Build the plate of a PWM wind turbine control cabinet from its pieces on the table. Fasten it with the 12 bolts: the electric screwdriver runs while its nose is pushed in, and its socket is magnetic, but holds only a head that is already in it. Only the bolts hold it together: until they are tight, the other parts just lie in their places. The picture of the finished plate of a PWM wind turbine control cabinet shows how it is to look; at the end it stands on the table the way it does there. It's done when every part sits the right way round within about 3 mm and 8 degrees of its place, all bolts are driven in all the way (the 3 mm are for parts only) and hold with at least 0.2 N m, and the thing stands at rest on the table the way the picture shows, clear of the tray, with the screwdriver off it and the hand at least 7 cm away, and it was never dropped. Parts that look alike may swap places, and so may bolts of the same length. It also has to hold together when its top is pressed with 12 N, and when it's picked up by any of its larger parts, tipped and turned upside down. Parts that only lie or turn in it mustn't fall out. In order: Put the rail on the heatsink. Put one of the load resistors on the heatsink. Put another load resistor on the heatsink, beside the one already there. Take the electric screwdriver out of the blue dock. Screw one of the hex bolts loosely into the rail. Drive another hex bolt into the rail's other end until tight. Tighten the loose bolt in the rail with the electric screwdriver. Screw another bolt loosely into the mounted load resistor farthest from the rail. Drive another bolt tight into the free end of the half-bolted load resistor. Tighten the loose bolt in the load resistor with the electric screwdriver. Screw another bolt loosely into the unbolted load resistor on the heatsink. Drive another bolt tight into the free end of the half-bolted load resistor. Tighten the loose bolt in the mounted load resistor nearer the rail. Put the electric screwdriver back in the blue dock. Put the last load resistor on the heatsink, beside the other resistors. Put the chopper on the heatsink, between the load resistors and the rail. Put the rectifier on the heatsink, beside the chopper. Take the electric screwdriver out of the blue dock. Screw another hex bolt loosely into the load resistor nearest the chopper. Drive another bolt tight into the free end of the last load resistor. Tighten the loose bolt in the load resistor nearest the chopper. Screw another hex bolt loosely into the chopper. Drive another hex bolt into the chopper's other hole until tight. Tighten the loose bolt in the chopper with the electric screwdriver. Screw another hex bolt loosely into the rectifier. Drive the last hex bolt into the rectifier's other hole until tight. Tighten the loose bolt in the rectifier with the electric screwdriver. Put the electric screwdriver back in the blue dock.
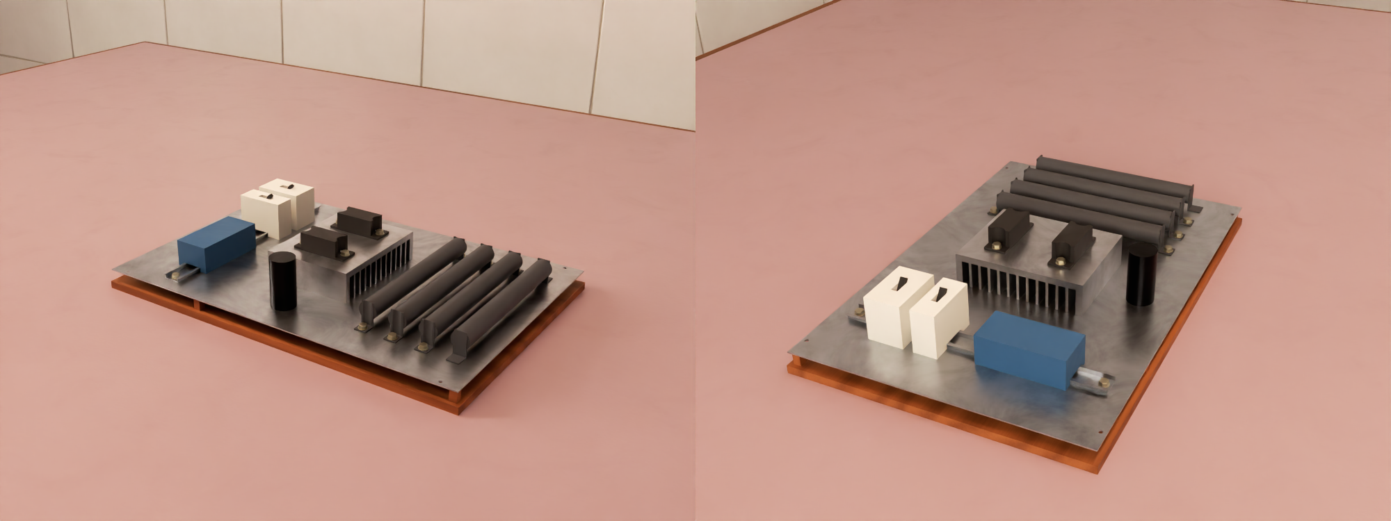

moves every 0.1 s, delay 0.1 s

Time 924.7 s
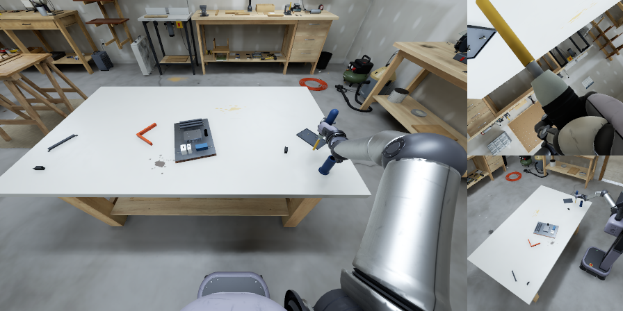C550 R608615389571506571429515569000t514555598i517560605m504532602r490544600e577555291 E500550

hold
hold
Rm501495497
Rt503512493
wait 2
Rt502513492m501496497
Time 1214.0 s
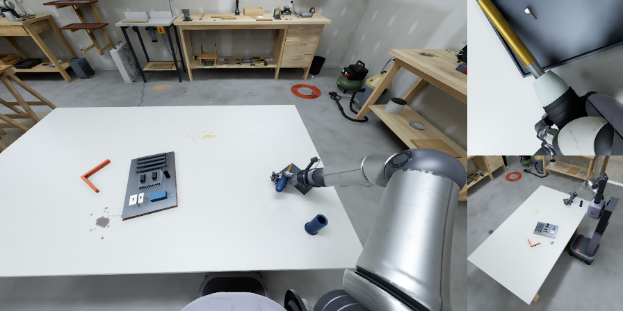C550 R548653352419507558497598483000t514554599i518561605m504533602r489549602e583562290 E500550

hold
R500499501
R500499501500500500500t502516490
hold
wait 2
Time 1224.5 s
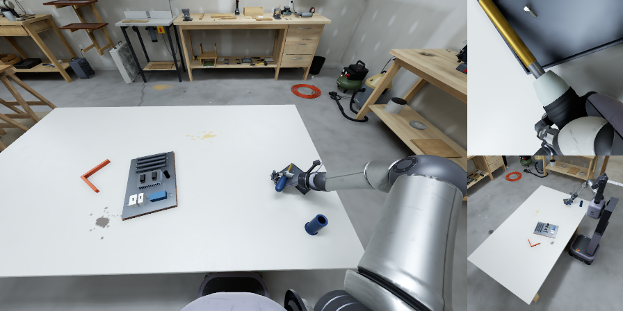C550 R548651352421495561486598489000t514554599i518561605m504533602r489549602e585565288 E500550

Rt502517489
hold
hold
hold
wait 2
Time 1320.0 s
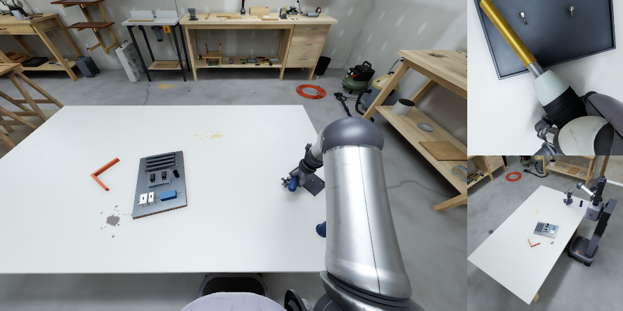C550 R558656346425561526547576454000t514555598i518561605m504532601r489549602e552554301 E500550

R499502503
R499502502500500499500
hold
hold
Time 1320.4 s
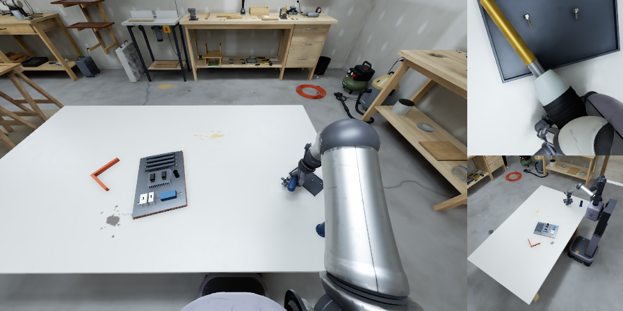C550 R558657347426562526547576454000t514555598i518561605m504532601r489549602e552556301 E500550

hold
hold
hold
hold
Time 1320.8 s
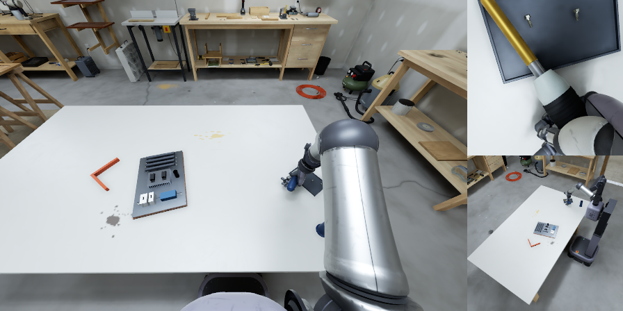C550 R558657347426562526547575454000t514555598i518561605m504532601r489549602e552556301 E500550

hold
hold
R500499501
R502499502
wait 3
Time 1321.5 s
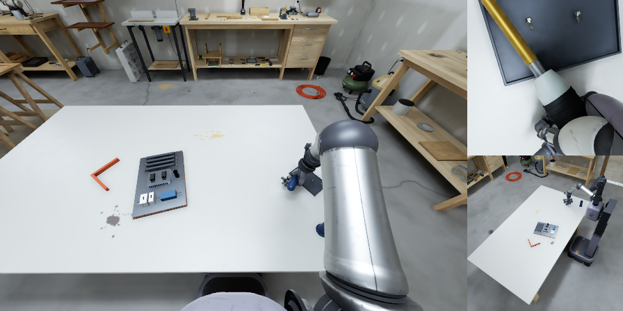C550 R558657348426562526547575454000t514555598i518561605m504532601r489549602e552557302 E500550

hold
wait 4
R498498499
R497498498501500501500
R496498499505502505500
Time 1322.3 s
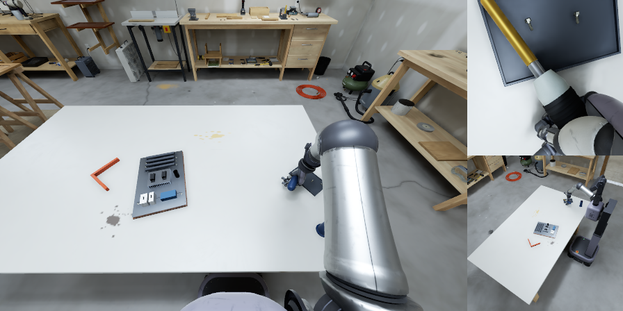C550 R558657347426562526547575454000t514555598i518561605m504532601r489549602e552557302 E500550

R497498500509504509500
R500497501508504508500
R502498502
R502498502502501502500
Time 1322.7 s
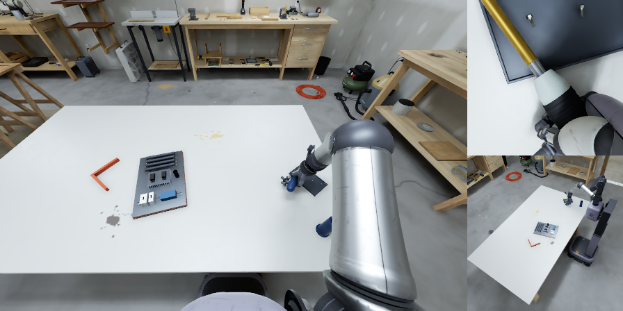C550 R558657348423554533539582459000t514555598i518561605m504532601r489549602e557555300 E500550

Rt503514491
hold
hold
Rt502513492
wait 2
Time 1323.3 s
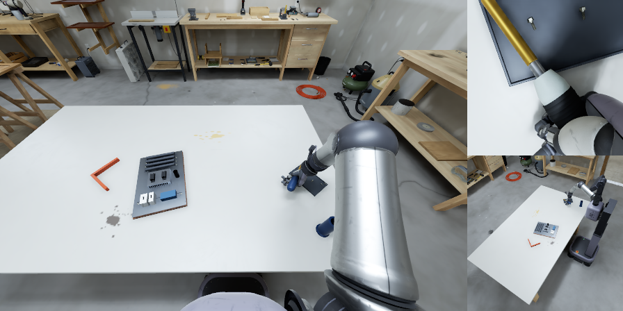C550 R558656348422553535538583459000t514555598i518561605m504532601r489549602e558556300 E500550

Rt502514491
hold
R499498499
R499496498
R499494497t502513492
R498490495
R498485494
R498481493
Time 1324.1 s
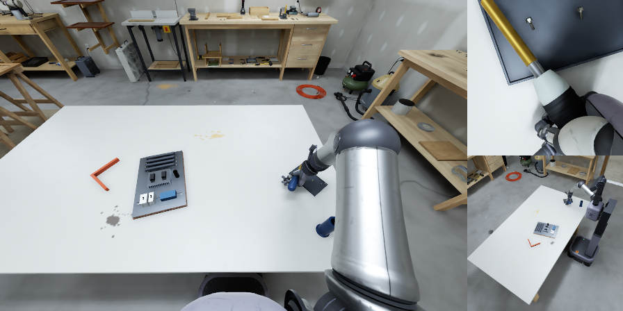C550 R558655348422552534538583459000t514555598i518561605m504532601r489549602e558554299 E500550

R498483494
R499487495
R499492497
R500494499499502500500
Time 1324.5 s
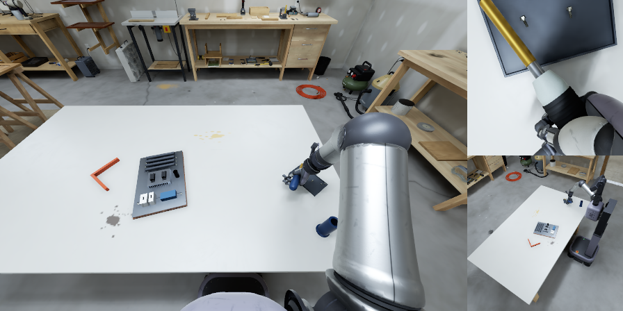C550 R558651346422552534538583459000t514555598i518561605m504532601r489549602e557550298 E500550

R501495500498505501500
R503494501496510502500
R504493502495515503500
R506492503494519504500
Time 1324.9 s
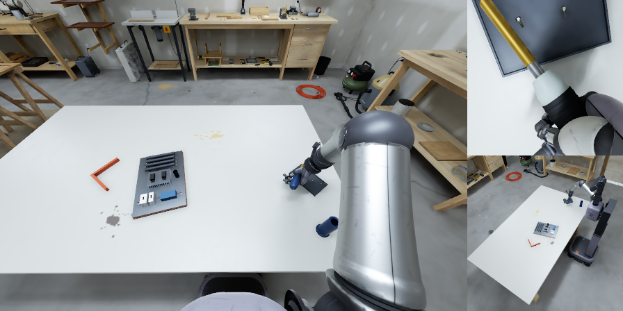C550 R558649346423552537535583456000t514555598i518561605m504532601r489549602e557549297 E500550

R507491504493521504500
R508490504492523504500
R508490505492523505500
R507490505492523505500
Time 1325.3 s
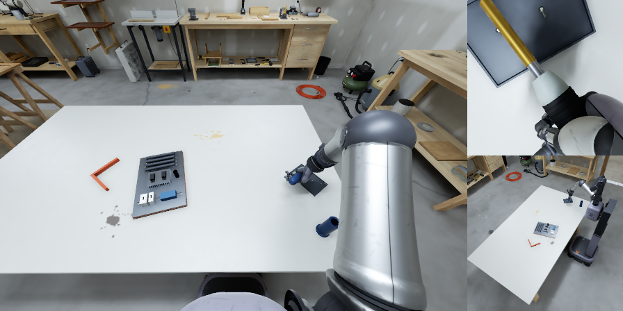C550 R561647348430552549520580444000t514555598i518561605m504532601r489549602e557549297 E500550

R507490505492523505500
R506490506492524505500
R506490506493524506500
R506490506494524507500
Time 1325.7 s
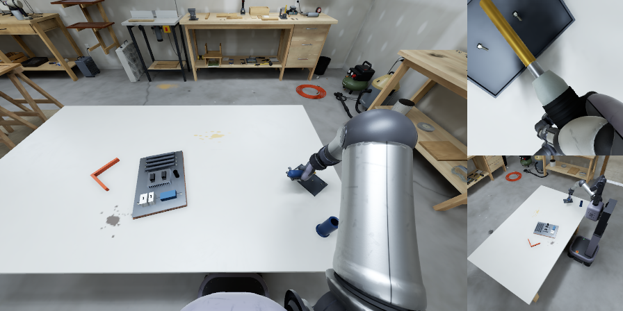C550 R564644350441553561500576435000t514555598i518561605m504532601r489549602e557548297 E500550

R507491505495523507500
R507491505496523508500
R506491505496523508500t503514491
R506490506497523509500
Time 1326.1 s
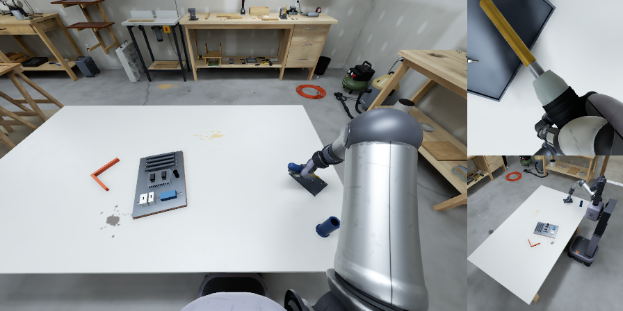C550 R567642353455553572476571433000t514555598i518561605m504532601r489549602e558547296 E500550

R506490506497523509500
R506490506497524509500
R506490505497524509500t502513492e508494494
R506489505497524509500
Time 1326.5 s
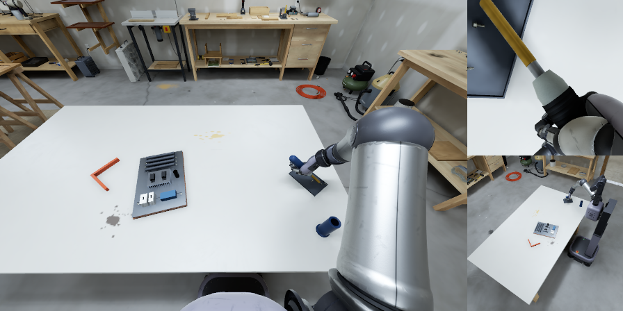C550 R569639355469551580453565440000t514555598i518561605m504532601r489549602e560546295 E500550

R506489506498523509500
R506490506499523509500t502514491
R506491506500523509500
R506491506501523509500
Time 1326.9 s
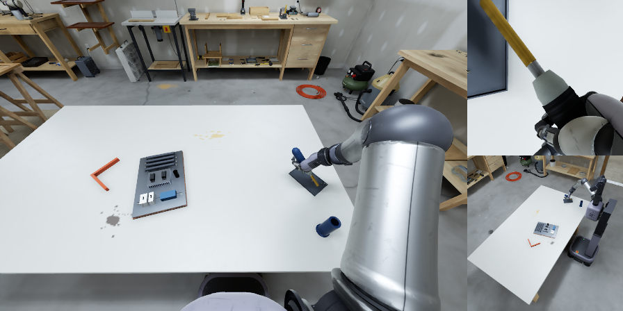C550 R572637358486551585433558454000t514555598i518561605m504532601r489549602e562544293 E500550

R506490506502523509500
R506490506503524509500
R506491505503524509500
R506490506503523509500
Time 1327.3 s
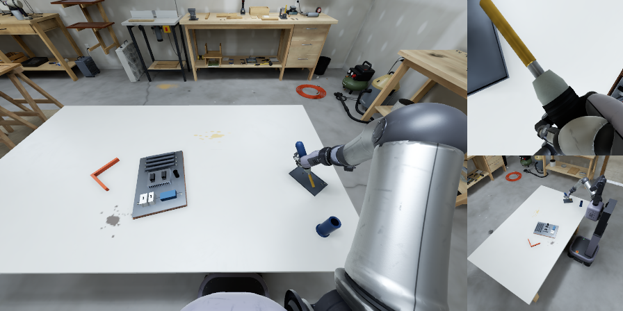C550 R575634360503549587418551475000t514555598i518561605m504532601r489549602e564542291 E500550

R506491505503523509500
R506490505503521508500t502513492e511495491
R504492504502518507500
R503493503501514505500
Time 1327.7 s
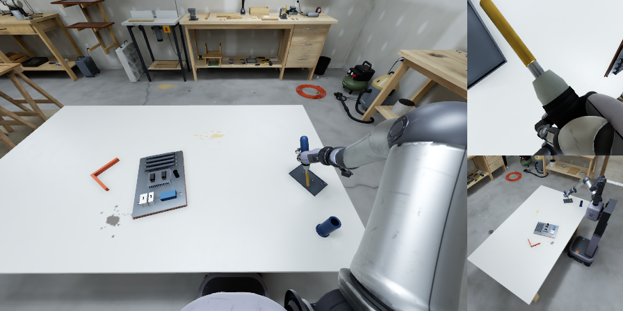C550 R578632362521546586410543499000t514555598i518561605m504532601r489549602e567540288 E500550

R501496502501508504500
R500497501t502514491
R499498500500502501500
hold
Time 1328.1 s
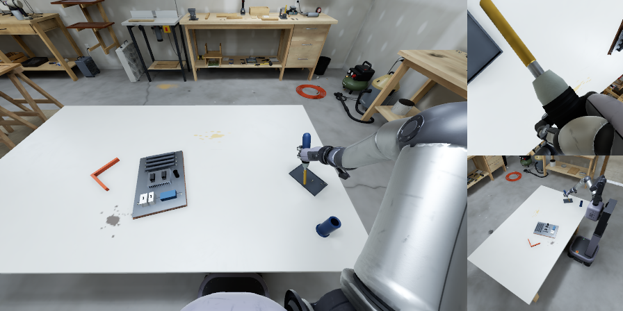C550 R579630363529546584408538510000t514555598i518561605m504532601r489549602e569539287 E500550

hold
hold
hold
hold
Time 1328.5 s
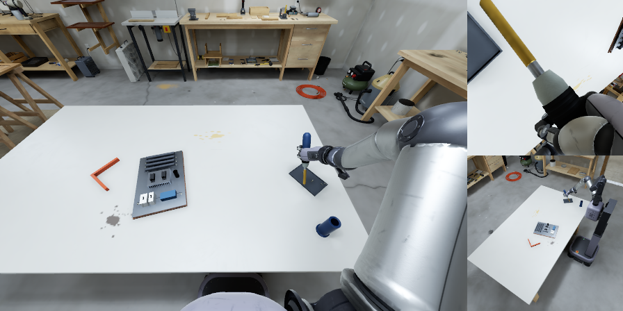C550 R579630364529546584408538511000t514555598i518561605m504532601r489549602e569539287 E500550

hold
hold
Rt502513492
hold
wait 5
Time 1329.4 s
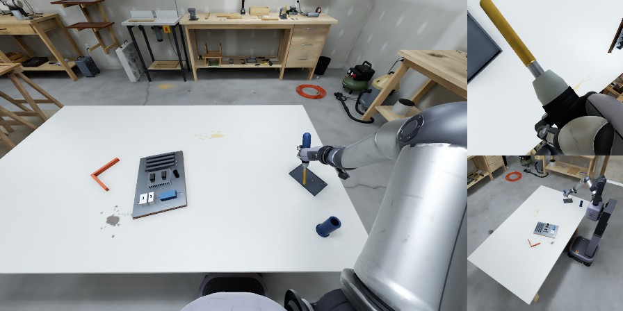C550 R579630364529546584408538511000t514555598i518561605m504532601r489549602e569539287 E500550

hold
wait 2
B500503500
B500510500
B500519500
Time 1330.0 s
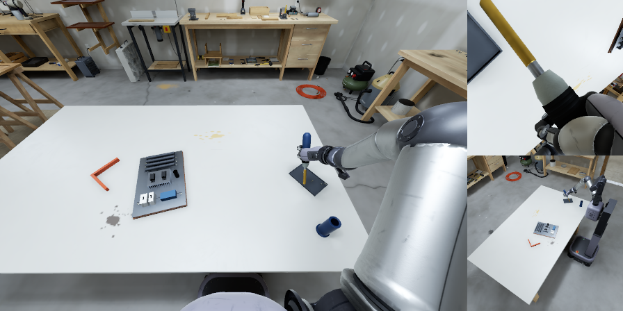C550 R579630364529547584408538511000t514555598i518561605m504532601r489549602e568539287 E500550

B500528500
Rt503514491 B499536500
B499543500
B499550500
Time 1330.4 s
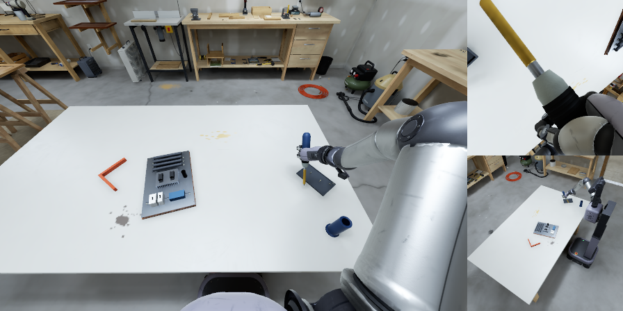C550 R578630364529547584408538511000t514555598i518561605m504532601r489549602e568539286 E500550

Rt502513492 B499556500
B499561500
B499565500
Rt502514491 B499568500
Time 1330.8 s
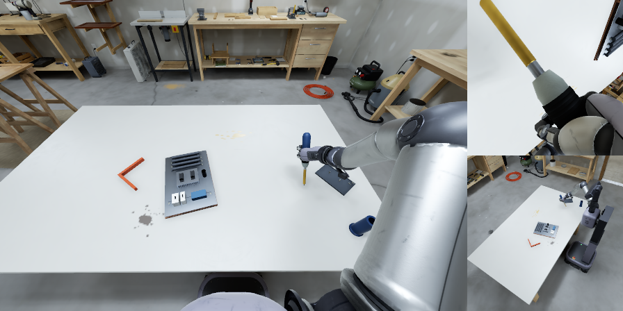C550 R579630364529546584408538511000t514555598i518561605m504532601r489549602e568539287 E500550

B499569500
B499570500
B499569500
B499567500
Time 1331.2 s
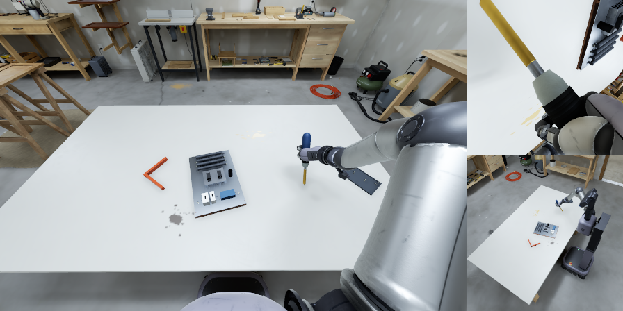C550 R579630364529546584408538511000t514555598i518561605m504532601r489549602e569539286 E500550

B499563500
B499559500
B499554500
Rt502513492 B500549500
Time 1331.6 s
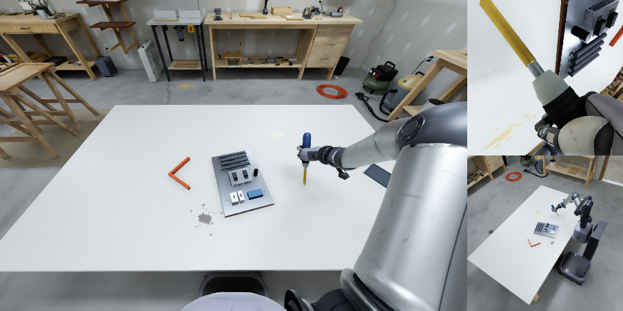C550 R579630364529546584408538511000t514555598i518561605m504532601r489549602e569539287 E500550

Ri499493499 B500541500
B500533500
B499525500
Rt503514491 B499517500
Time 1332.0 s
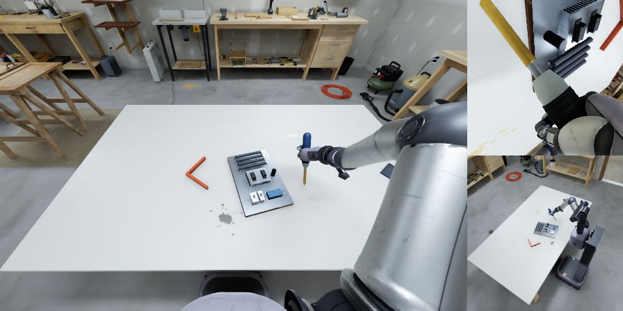C550 R579630363530546583408539511000t514555598i517561605m504532601r489549602e570539286 E500550

hold
hold
Rt502513492
hold
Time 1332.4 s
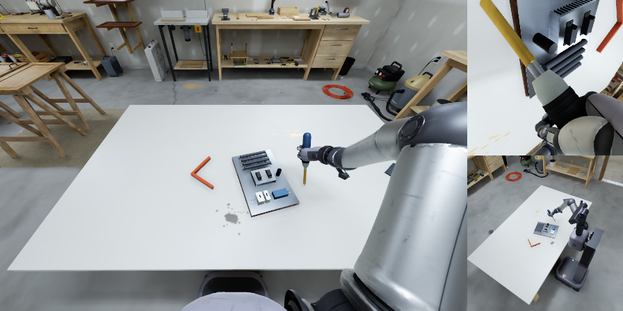C550 R579630364530546584408538511000t514555598i517561605m504532601r489549602e569539287 E500550

hold
hold
Rt502514491
hold
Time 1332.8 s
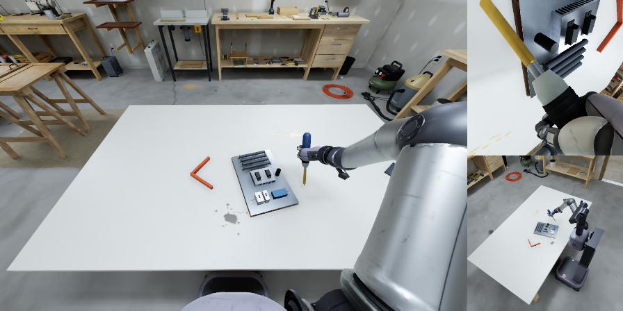C550 R579630364529546584408538511000t514555598i517561605m504532601r489549602e569539287 E500550

hold
hold
hold
hold
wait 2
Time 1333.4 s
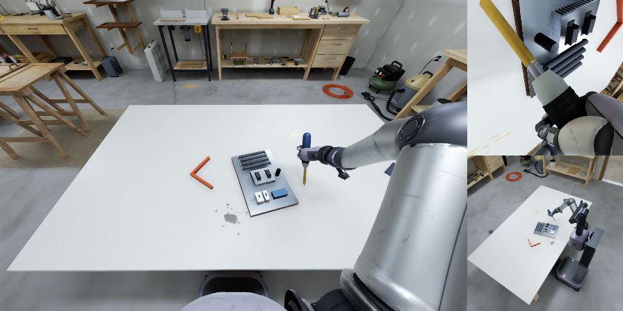C550 R579630364529546584408538511000t514555598i517561605m504532601r489549602e569539287 E500550

hold
hold
R498498497
R496498491500499500500
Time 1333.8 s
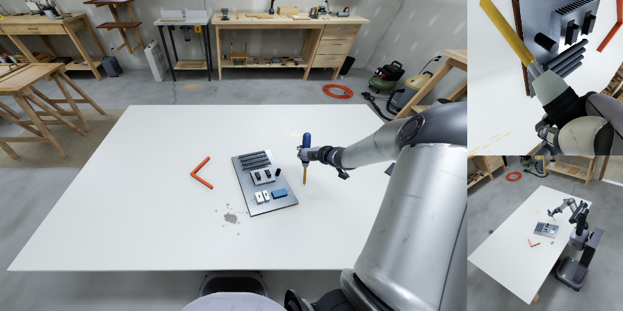C550 R579630364529546584408538511000t514555598i517561605m504532601r489549602e569539287 E500550

R493497482500497500500
R488496468501494501500t502513492
R482494455502491501500
R479493444502489502500
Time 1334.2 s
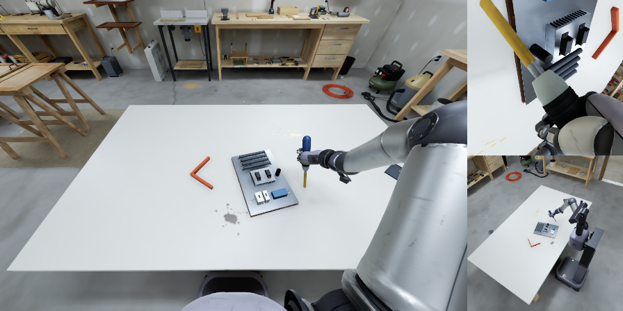C550 R577630357526546585408538508000t514555598i517561605m504532601r489549602e569537284 E500550

R477494439502488502500
R475494437502487502500
R472495439502487502500e507484476
R466494446502487502500
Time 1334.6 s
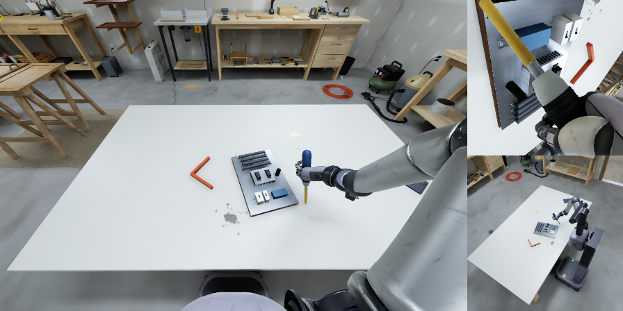C550 R569628339514544589407536496000t514555598i517561605m504532601r489549602e571531277 E500550

R458491457502487502500
R449489471502487502500
R442488484502487502500
R438488494501487502500m500497499
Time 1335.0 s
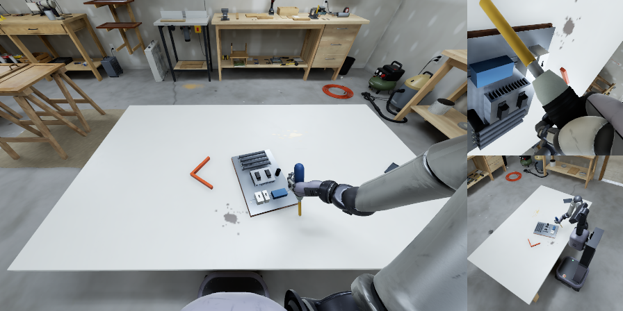C550 R556626327501541591407535485000t514555598i517561605m504532601r489549602e571526272 E500550

R436488501501487502500i500493499
R438488510501486502500e482497508
R443489522502486502500t502514491m501495497
R450490535502487502500
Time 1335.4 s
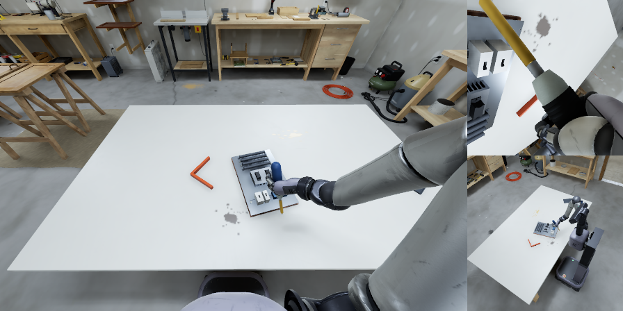C550 R536622328487540591410533472000t514555598i517560605m504533602r489549602e565524273 E500550

R455492544501487502500
R461493545501488502500t502513492
R468494541501490502500m501496498
R477496531501493502500
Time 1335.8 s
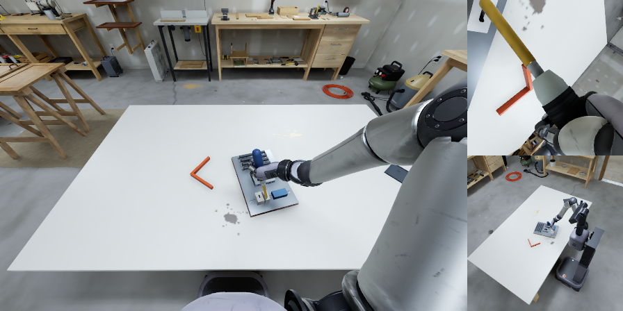C550 R522620341473538589414532461000t514555598i517561605m504532602r489549602e560526279 E500550

R487497519
R493498509
R497498503500499500500
hold
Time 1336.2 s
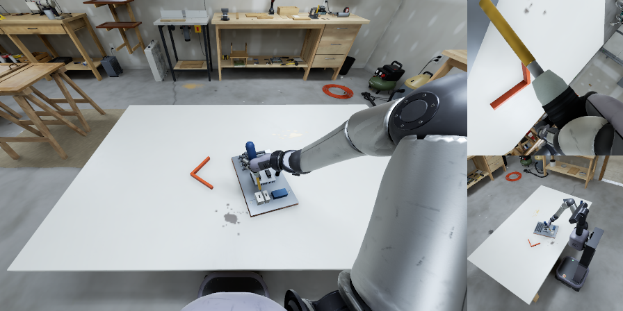C550 R518620347469537588415531457000t514555598i517560605m504532602r489549602e557529283 E500550

hold
hold
hold
hold
hold
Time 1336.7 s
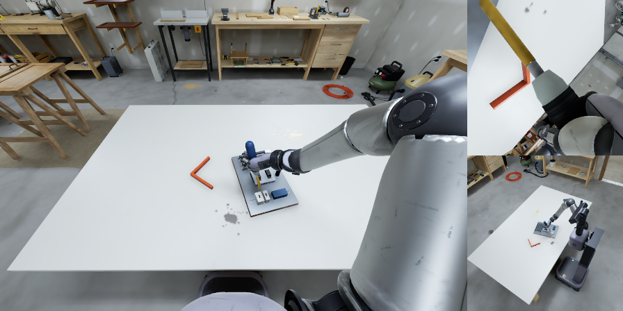C550 R517619347468536588416532457000t514555598i517560605m504532602r489549602e557529284 E500550

hold
hold
hold
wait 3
R499498500m501496497
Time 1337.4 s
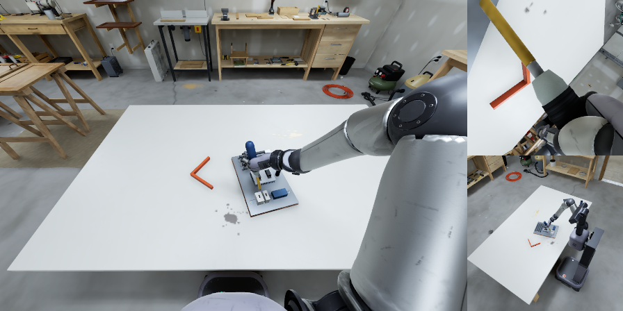C550 R517619347469536588416532457000t514555598i517560605m504532602r489549602e557529284 E500550

R499498501500500500500
R498497505501500501500
R495496514503500504500
R492494524505500507500m500498499
R489493532507500509500
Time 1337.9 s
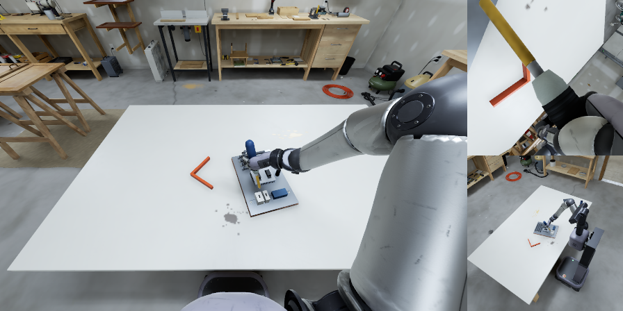C550 R517619349468535588415531457000t514555598i517560605m504531601r489549602e557530284 E500550

R486492536509500511500
R484492538510500512500m500496498
R484492538510500512500
R486494536509501511500
